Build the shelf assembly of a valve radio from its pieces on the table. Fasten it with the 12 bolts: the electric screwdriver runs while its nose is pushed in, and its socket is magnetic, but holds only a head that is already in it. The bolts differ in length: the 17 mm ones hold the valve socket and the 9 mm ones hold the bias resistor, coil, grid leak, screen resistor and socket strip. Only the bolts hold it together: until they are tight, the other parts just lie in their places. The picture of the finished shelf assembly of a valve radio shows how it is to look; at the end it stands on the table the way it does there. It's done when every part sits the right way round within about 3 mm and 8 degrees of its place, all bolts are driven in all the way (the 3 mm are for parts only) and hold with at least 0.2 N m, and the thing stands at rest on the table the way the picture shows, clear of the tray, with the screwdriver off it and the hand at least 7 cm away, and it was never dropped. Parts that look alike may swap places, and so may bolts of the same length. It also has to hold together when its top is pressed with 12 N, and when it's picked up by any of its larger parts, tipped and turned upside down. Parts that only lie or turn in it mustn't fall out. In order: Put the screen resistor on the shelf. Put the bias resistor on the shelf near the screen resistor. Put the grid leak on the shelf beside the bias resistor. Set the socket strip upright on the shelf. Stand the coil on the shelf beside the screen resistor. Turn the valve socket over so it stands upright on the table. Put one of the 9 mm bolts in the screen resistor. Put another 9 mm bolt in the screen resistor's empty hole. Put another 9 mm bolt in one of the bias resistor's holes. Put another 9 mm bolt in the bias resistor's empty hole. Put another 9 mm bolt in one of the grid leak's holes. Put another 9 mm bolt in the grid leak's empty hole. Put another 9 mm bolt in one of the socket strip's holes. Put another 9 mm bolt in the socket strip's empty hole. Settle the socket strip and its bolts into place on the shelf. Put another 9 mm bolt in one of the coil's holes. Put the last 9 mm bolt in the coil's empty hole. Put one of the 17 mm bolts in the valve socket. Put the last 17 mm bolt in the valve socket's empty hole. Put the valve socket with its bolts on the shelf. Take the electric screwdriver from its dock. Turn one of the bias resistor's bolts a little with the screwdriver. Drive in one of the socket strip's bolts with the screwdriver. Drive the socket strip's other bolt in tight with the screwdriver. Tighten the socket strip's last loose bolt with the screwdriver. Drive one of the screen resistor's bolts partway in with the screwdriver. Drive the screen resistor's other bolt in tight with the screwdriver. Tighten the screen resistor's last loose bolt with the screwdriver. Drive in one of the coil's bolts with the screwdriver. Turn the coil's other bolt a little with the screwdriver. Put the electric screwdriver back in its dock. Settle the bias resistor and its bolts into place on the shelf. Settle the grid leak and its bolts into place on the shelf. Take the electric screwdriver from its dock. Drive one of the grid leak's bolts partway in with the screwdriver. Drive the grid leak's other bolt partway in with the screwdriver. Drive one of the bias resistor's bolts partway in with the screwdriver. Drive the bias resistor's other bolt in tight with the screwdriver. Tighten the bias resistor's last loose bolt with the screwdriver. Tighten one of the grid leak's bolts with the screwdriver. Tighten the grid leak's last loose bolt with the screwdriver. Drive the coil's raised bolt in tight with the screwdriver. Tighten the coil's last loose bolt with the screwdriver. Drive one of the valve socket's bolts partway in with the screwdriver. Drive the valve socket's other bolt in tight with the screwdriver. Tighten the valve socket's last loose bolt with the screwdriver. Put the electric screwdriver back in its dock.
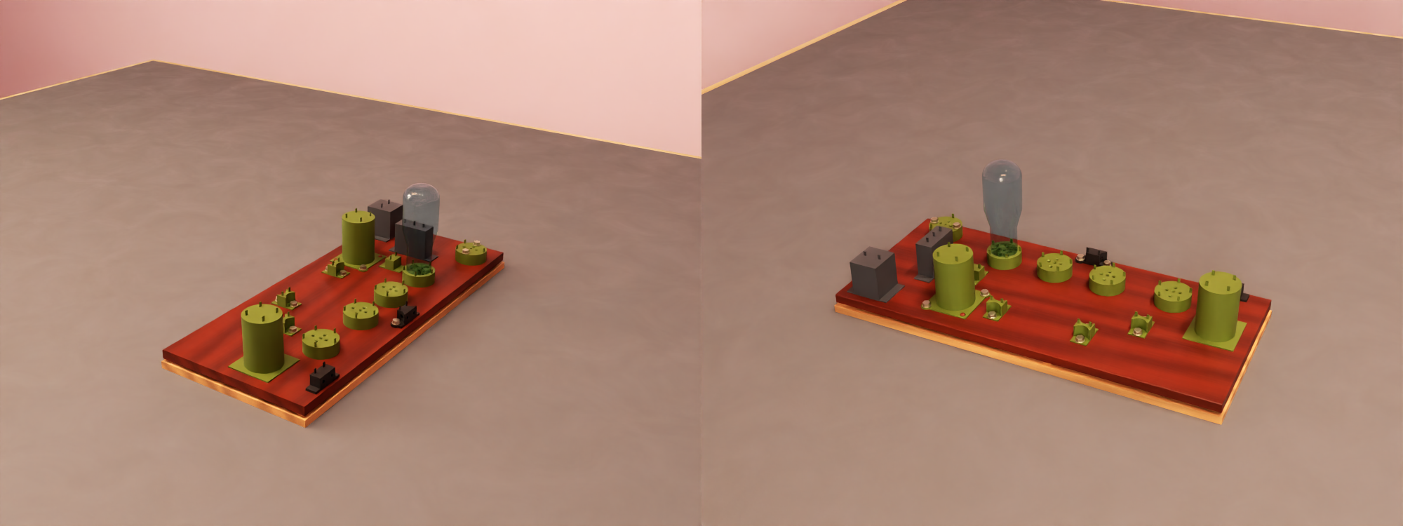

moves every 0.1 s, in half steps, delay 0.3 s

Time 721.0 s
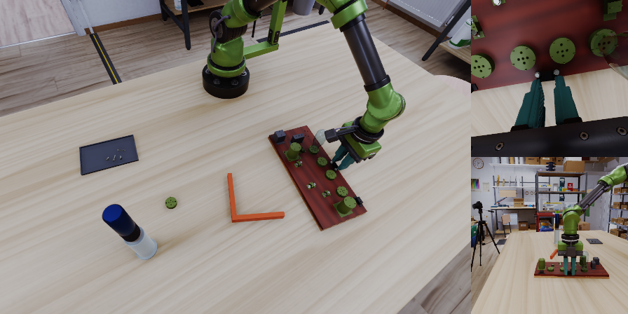C555 R584641347500600500463500593018e538541392

hold
hold
hold
hold
hold
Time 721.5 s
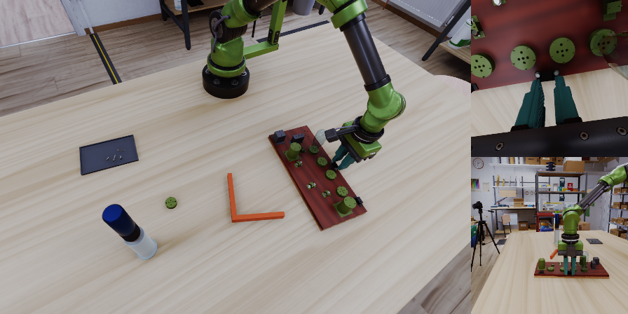C555 R584641347500600500463500593018e538541392

hold
hold
hold
hold
hold
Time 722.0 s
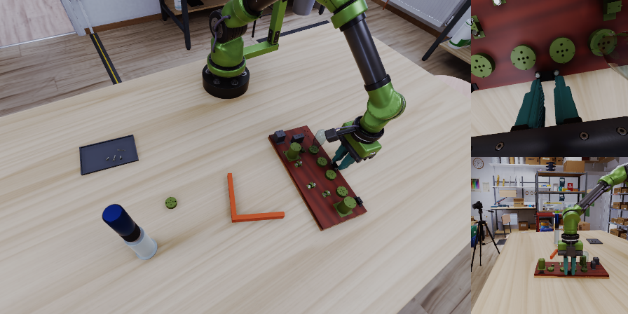C555 R584641347500600500463500593018e538541392

hold
hold
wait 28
R500498500
R500498500500496500500
R501498502500490500500
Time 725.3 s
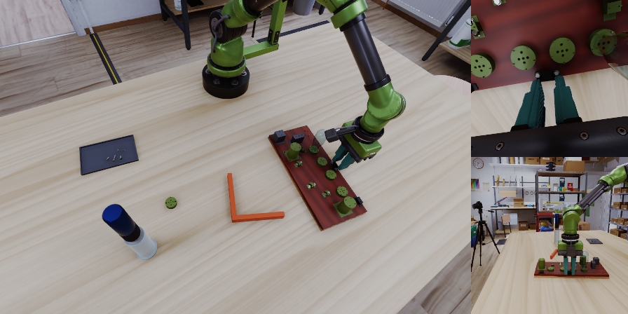C555 R584641347500600500463500593018e538541392

R499500503500490500500
hold
hold
hold
hold
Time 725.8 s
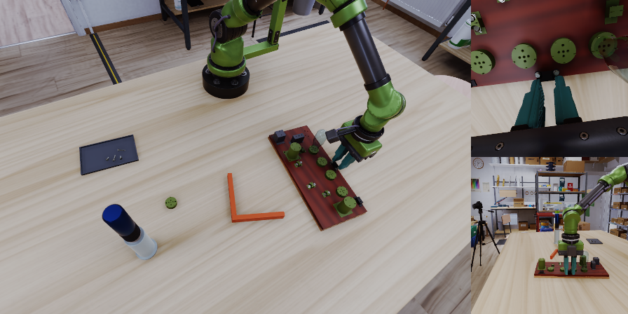C555 R584641348500600500458500591018e537540392

hold
hold
hold
hold
hold
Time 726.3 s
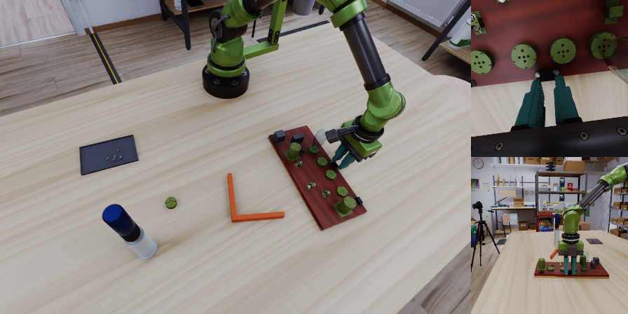C555 R584641348500600500458500591018e537540392

hold
hold
hold
hold
hold
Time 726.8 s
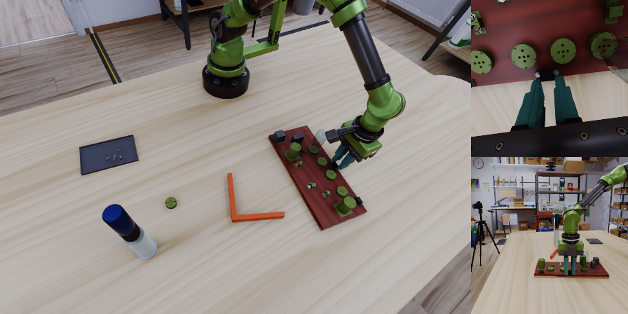C555 R584641348500600500458500591018e537540392

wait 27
R503500501500498500500
R503500501500496500500
hold
hold
hold
hold
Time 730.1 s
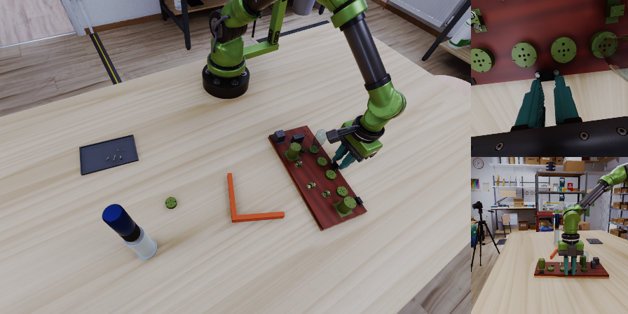C555 R585641348500600500456500590018e537540392

Re492500493
hold
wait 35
R500500500499500503500
hold
R500500500498500501500
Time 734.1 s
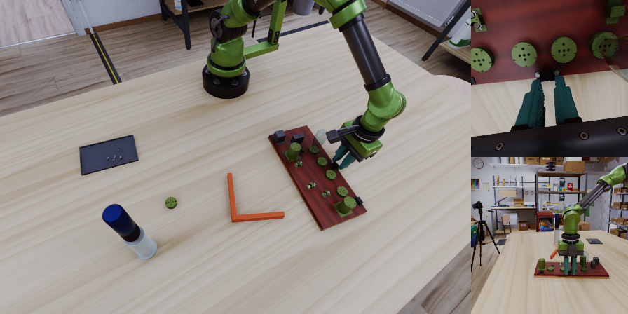C555 R585641348500600500456500590018e536540391

hold
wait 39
R499502498
hold
hold
hold
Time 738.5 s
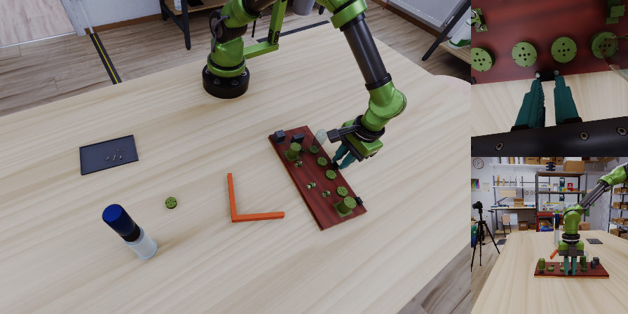C555 R585641348499600499456500590018e537541391

hold
hold
hold
hold
hold
hold
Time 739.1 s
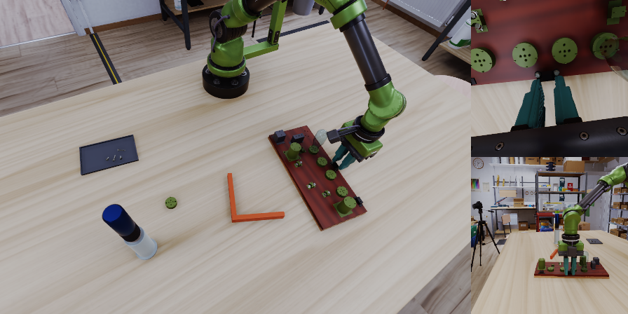C555 R585641348499600499456500590018e537541391

hold
hold
hold
R498500501
hold
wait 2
